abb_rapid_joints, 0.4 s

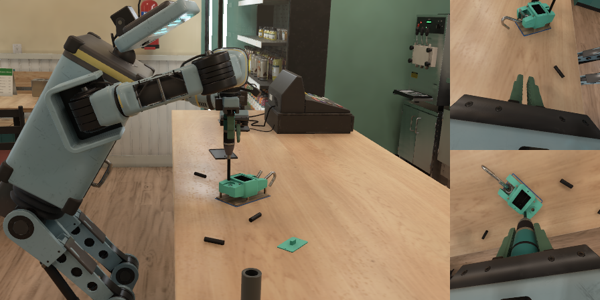R joints 140 16 -97 101 -74 86 -97, 456 -17 218, 3 -1 -100, 1 -100 1, 36. L joints 92 67 -64 90 123 -75 105, 514 316 120, 0 -71 -70, -100 0 0, 10. Torso joints 364. Base. Camera 293 -1575 578, 9 96 -26, 100 -9 2
T_ROB_R: MoveAbsJ [139.5,16.1,-96.7,100.8,-73.9,85.8,-97.4], vmax, fine, tool0;
T_ROB_R: g_MoveTo 36.3;
T_ROB_L: MoveAbsJ [92.2,66.7,-64.4,90.1,123.0,-75.0,104.8], vmax, fine, tool0;
T_ROB_L: g_MoveTo 10.0;
Set_torso [363.8];
Set_base [0.0,0.0,0.0];

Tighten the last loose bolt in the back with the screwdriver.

T_ROB_R: MoveAbsJ [140.6,15.0,-94.9,94.3,-72.2,89.2,-102.1], vmax, fine, tool0;
T_ROB_R: g_MoveTo 0.0;
T_ROB_L: MoveAbsJ [92.2,66.6,-64.4,90.0,123.0,-75.0,104.8], vmax, fine, tool0;
Set_base [0.0,-0.1,0.0];
